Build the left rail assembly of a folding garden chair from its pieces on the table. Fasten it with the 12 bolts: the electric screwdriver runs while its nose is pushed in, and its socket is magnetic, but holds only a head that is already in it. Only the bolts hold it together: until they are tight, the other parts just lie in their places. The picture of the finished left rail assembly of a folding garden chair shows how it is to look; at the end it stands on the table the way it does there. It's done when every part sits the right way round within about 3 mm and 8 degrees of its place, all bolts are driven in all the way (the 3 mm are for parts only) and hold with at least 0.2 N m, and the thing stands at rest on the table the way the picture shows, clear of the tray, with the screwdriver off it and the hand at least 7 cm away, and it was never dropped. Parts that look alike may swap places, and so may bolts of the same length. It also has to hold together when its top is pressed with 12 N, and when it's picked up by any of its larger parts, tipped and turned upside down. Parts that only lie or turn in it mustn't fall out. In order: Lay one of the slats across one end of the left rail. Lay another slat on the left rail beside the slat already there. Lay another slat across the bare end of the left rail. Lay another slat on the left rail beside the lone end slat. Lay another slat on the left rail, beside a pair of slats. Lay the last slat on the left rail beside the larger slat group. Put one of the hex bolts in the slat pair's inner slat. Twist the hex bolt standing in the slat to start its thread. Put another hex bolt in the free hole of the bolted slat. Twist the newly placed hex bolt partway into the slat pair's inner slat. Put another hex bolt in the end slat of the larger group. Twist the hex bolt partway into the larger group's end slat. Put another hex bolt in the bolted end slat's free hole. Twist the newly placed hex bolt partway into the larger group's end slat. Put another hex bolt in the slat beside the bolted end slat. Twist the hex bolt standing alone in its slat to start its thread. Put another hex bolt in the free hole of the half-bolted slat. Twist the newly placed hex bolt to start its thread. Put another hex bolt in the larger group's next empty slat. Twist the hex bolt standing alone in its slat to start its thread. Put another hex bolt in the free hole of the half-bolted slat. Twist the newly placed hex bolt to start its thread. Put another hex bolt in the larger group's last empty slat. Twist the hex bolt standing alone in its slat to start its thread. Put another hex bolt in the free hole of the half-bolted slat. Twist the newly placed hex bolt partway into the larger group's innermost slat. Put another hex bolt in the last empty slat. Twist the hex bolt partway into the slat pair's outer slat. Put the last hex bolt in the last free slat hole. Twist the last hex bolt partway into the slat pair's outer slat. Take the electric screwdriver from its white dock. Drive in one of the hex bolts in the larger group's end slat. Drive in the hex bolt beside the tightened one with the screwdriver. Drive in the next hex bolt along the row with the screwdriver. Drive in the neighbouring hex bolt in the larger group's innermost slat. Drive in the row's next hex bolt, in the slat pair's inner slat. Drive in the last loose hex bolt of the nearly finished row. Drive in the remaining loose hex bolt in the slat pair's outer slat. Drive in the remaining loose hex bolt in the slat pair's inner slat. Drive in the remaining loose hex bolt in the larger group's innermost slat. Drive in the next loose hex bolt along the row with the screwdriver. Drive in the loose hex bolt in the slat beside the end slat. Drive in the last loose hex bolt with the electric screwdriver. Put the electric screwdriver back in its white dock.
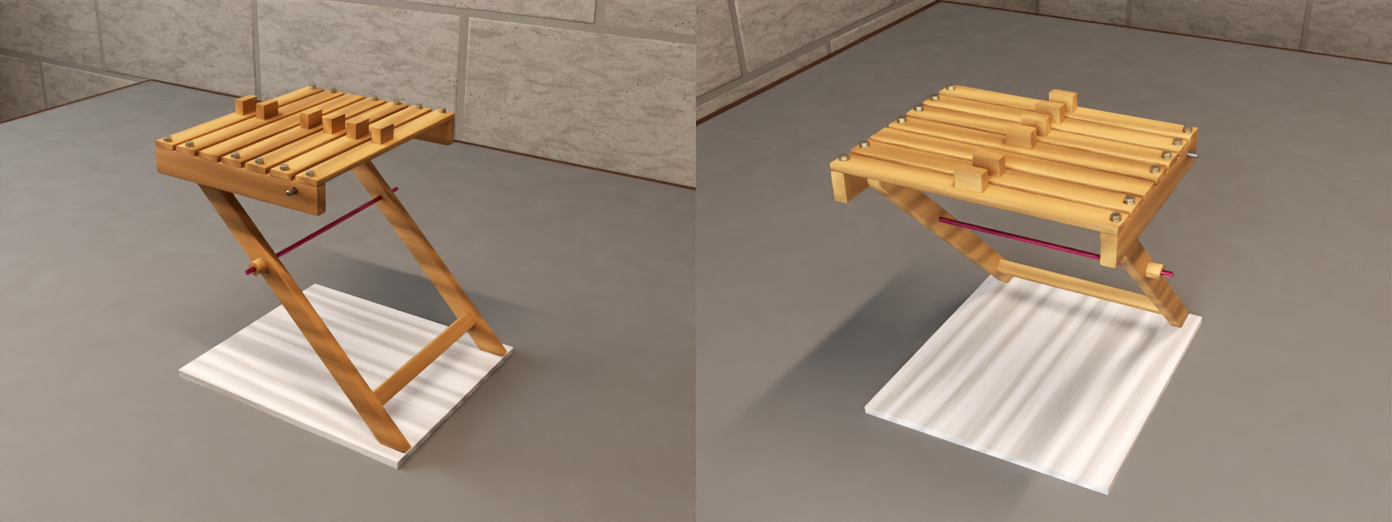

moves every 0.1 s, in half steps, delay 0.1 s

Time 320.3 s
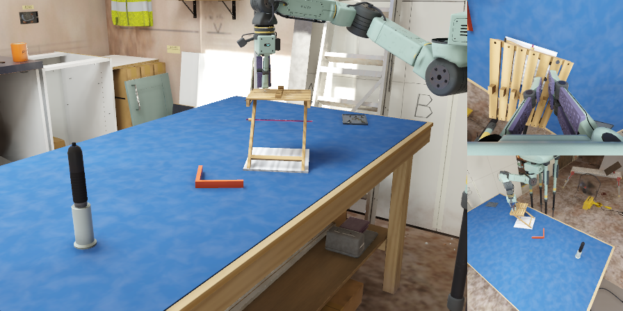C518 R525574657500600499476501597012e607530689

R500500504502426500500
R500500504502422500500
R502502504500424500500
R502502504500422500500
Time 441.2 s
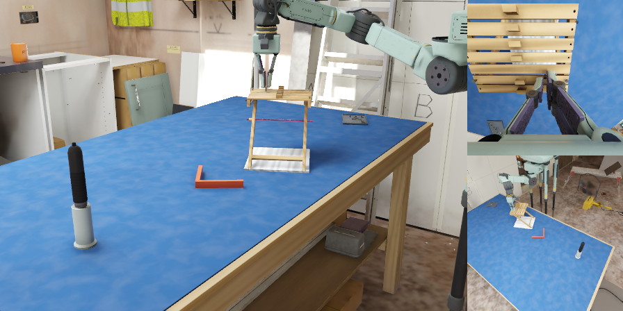C518 R526573659500600501401500515006e607535691

R482480472500486500500
R472490460500478500500
R466496448500474498500
R462500442502470498500
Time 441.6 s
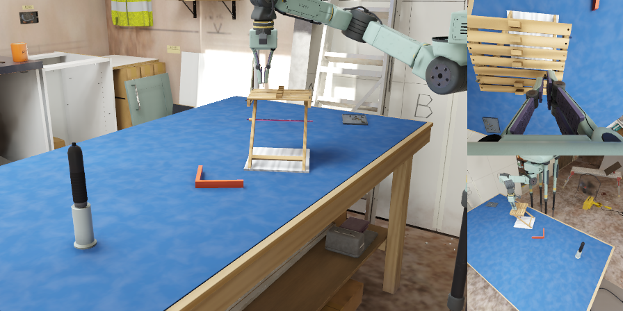C518 R522570654500600500400500505006e602533687

R462502444502470500500
R464502446502472502500
R468502452500474502500
R474504462500480500500
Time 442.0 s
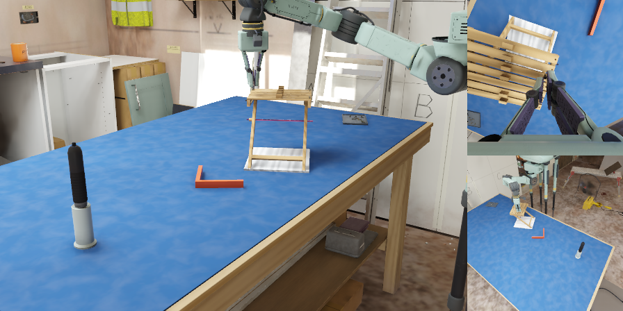C518 R513570640500600502402501482006e591534676

R484506476500488500500
R494506490
R498504498
hold
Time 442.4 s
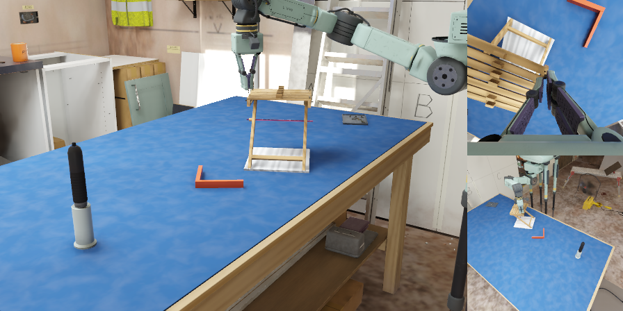C518 R510571636501600502403501474006e588534673

hold
hold
hold
Re504492500
hold
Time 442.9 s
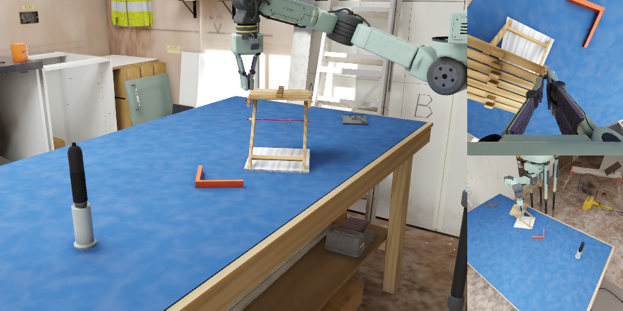C518 R510571636500600502403501474006e589534673

hold
hold
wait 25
R500504500
R502506498
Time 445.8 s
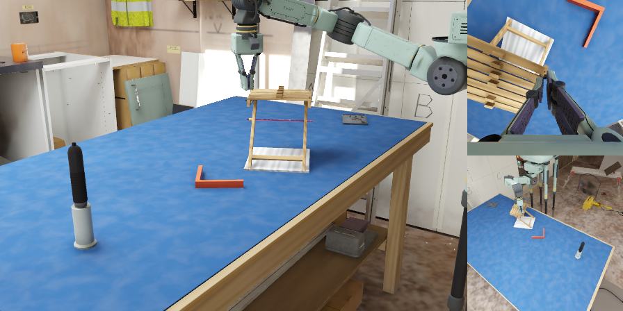C518 R510571636500600502403501474006e589533673

R502510498502500502500
R502510498
R502510498
hold
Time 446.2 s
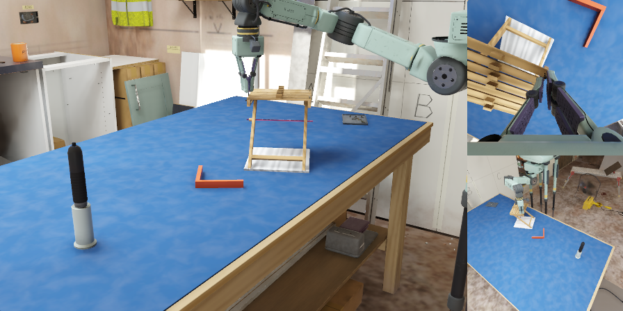C518 R511573636499600503403500474006e589534674

R500506500
R500506500
R500506500
R500504500
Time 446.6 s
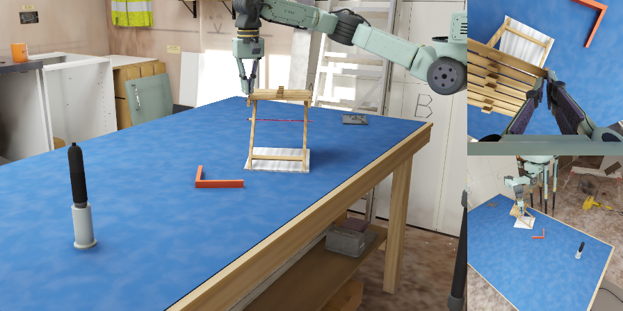C518 R511574636499600502403500474006e589535674

R500504500
R500504500
R500504500
R500504500
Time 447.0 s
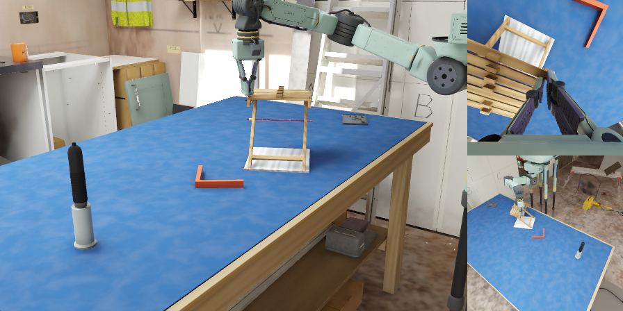C518 R511575636499600502403500474006e589535674

R500504500
R500504500
hold
hold
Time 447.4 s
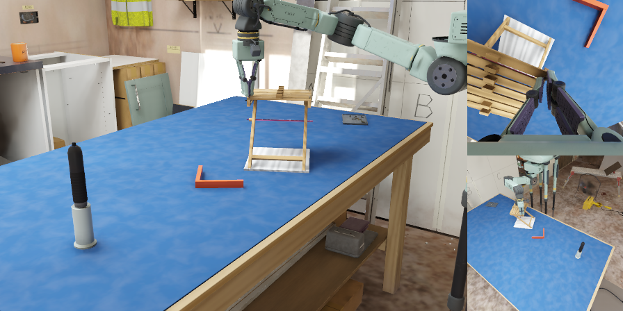C518 R511576636499600502403500474006e589535675

hold
hold
hold
hold
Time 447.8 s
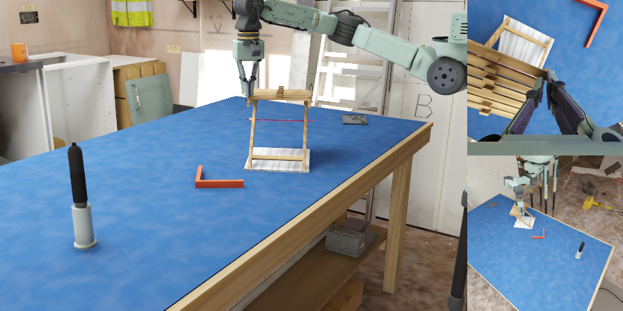C518 R511576636499600502403500474006e589535675

hold
hold
hold
R498504502
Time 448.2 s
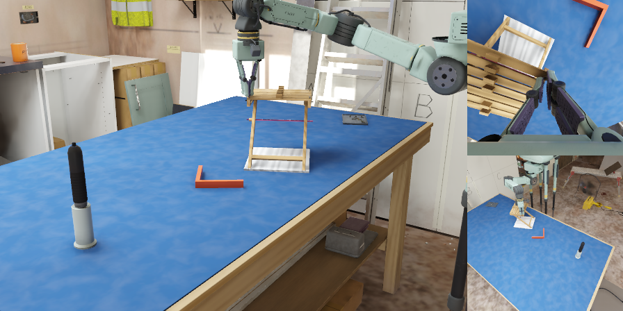C518 R511576636499600502403500474006e589535675

hold
R500504502
R502502500
R504504500
